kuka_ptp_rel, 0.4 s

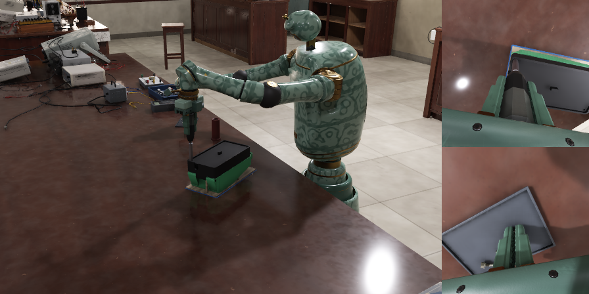R joints 75 26 -44 43 86 -112 -109, 654 -355 15, 0 0 -100, 47 88 0, 4. L joints 105 37 -71 50 129 -135 22, 642 379 238, 0 0 -100, -64 -76 0, 29. Torso joints 231. Base. Camera 665 2050 843, -7 -92 -37, -100 8 -1

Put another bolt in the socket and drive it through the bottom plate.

R: PTP_REL {A1 -1.50, A2 3.23, A3 1.83, A4 9.58, A5 6.51, A6 -7.29, A7 3.39}
R: GRIP(0.0)
L: PTP_REL {A1 3.19, A2 0.76, A3 -1.61, A4 2.85, A5 5.60, A6 -3.24, A7 5.64}
L: GRIP(19.1)
